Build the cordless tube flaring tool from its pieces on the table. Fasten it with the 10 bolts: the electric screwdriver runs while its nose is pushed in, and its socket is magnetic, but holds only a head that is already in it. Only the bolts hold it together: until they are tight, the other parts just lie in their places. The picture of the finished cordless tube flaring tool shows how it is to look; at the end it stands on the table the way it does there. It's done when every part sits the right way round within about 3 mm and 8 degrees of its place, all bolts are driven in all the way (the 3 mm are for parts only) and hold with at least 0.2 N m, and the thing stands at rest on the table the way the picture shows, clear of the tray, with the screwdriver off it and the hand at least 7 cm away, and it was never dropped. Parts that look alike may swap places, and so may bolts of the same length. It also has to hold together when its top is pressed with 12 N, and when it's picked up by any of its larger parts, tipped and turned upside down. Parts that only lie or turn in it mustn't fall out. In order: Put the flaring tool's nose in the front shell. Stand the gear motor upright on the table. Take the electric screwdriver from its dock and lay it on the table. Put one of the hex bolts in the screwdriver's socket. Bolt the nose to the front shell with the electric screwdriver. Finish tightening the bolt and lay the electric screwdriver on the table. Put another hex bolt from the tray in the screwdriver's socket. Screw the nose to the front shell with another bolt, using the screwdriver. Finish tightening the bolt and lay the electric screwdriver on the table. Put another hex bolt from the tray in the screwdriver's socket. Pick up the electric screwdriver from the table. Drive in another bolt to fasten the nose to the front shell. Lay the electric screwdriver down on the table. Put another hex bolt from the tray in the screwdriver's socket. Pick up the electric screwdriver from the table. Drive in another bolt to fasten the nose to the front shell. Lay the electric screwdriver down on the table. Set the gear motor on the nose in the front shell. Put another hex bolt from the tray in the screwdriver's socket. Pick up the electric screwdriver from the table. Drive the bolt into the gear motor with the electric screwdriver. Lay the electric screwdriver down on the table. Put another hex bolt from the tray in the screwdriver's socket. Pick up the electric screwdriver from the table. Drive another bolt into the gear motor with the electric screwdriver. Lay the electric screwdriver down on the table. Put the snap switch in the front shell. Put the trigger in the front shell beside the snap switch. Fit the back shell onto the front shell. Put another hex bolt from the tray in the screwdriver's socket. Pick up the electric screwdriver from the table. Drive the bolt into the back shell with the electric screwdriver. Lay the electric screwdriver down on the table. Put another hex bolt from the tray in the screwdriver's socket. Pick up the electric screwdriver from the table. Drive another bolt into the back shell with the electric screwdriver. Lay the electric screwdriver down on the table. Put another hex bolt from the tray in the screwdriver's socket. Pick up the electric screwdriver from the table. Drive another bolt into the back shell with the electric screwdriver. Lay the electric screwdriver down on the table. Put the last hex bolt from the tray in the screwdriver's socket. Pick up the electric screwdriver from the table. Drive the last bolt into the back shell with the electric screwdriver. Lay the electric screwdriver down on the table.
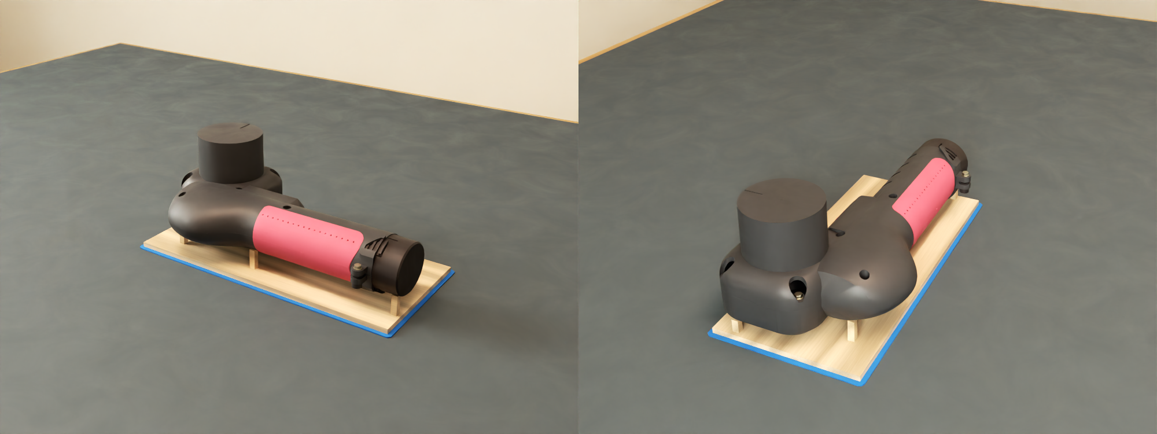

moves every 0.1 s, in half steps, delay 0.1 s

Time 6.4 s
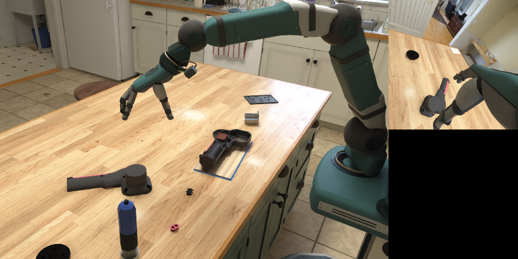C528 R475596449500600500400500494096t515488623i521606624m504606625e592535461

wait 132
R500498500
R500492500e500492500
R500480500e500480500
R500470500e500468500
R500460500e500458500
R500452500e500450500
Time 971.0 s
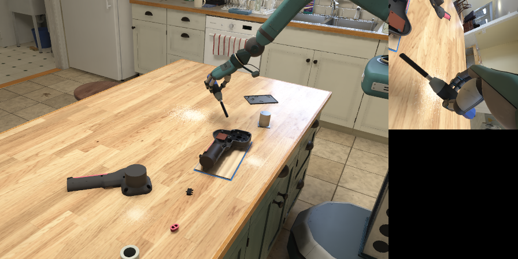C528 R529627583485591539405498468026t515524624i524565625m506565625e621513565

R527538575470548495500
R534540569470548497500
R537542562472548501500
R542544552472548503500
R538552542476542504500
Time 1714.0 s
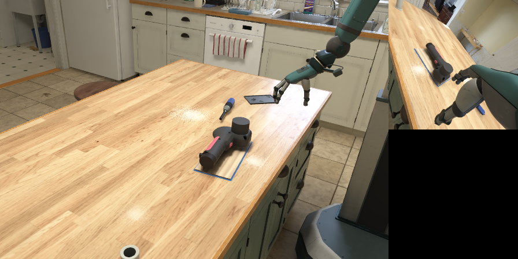C528 R595616532495600500400495507090t515494624i523599626m506599625e662484531

R498500528500506500500 B502500465
R499500528500506500500 B503500459
R501500528500508500500 B504500452
R502500526500506500500 B504500446
R504500526500506500500 B504500440
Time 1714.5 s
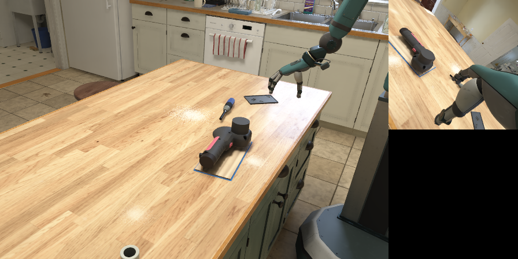C528 R594616558495600502405495529090t515494624i523599626m506599625e660485542

R506500527500506500500 B505500436
R506500523500506500500 B506500431
R506500521 B506500426
R506500519500504500500 B506500422
R508500519500504500500 B506500419
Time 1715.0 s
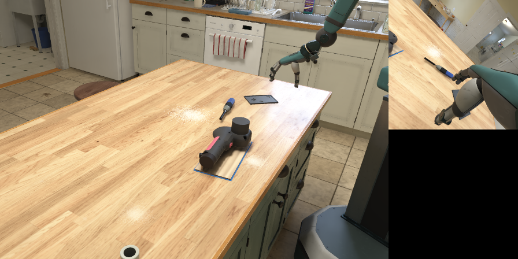C528 R602616588496600503416495553090t515494624i523599626m506599625e661485553

R509500515500504500500 B506500416
R507498513 B506499414
R507498511500502500500 B506499412
R505500509500502500500 B507499411
R503500506 B507499411
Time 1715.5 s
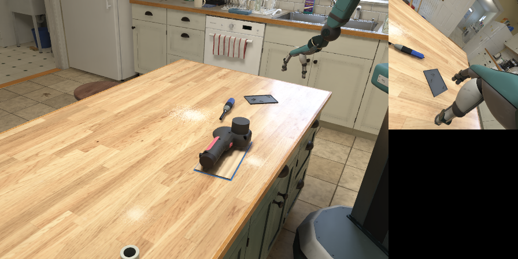C528 R622616620497600504438495578090t515494624i523599626m506599625e666485567

B507499411
B506499412
R502500500 B506499413
R500500498 B506499415
R496500496 B507499417
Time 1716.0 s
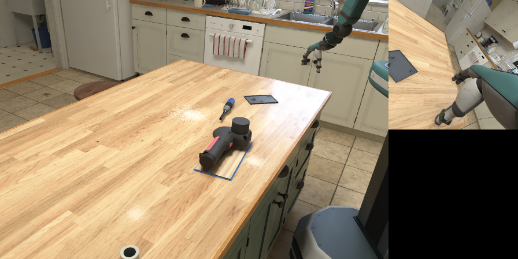C528 R649616643499600505466495594090t515494624i523599626m506599625e675485579

R492500495 B506499420
R490500497500498500500 B506500425
R488500495500496500500 B505500429
R484500495500496500500 B505500433
R482500496500496500500 B504500437
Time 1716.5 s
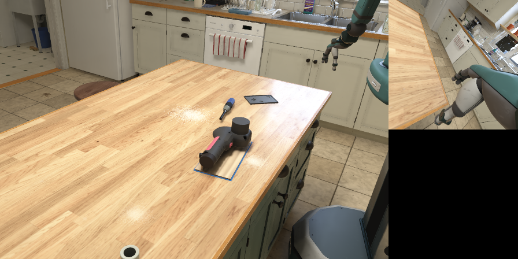C528 R675616655500600505491495599090t515494624i523599626m506599625e684485587

R482500496500496500500 B504500443
R480500496500494500500 B504500449
R476500496500494500500 B504500456
R474500496500494500500 B503500462
R474500498500494500500 B502500469
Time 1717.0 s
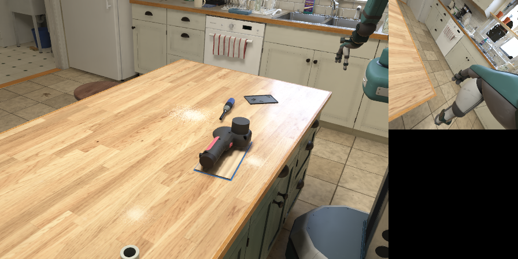C528 R692616658501600505506495600090t515494624i523599626m506599625e691485591

R474500498500494500500 B501500476
R472500498500494500500 B501500483
R470500497500494500500 B501500490
R470500497500494500500
R472500498500494500500
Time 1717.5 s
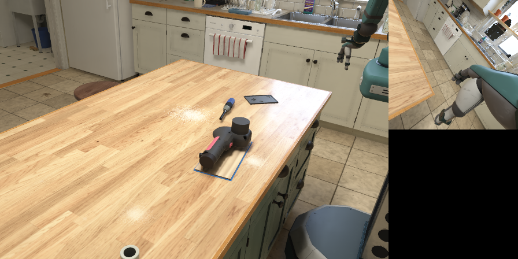C528 R691616659500600505506495600090t515494624i523599626m506599625e691485591

R480500496500496500500
R486500497500496500500
hold
hold
hold
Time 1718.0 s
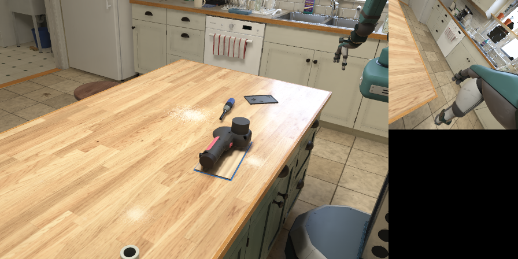C528 R688616658500600505503495600090t515494624i523599626m506599625e690484591

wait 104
Ri499501500m500492499
Rt500497500i496504499m499468490
Rt500495499i493505498m499450469
Rt500495499i493505498m500456454
Rm501478463
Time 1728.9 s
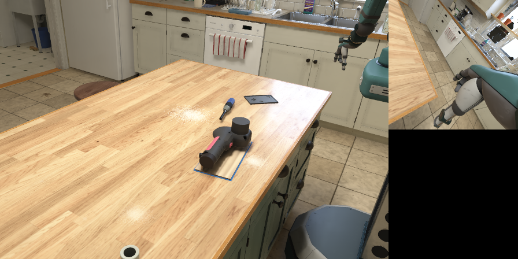C528 R688616658500600505503495600072t515490624i517604624m505550596e690484591

Rm501494479
Rt500499500m501499492
hold
hold
hold
R496494500
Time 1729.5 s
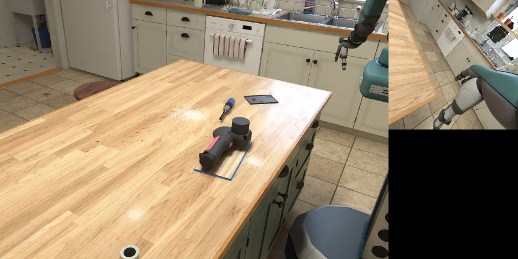C528 R688616658500600505503495600072t515488623i515606623m507544574e690484591

R482480496500496500500
R461474492500490500500t500510501i500485502
R435490486500486502500t500514501i500481497
R417514483500482502500t500513501i500484495
R407532484500480504500t500509501i501486483
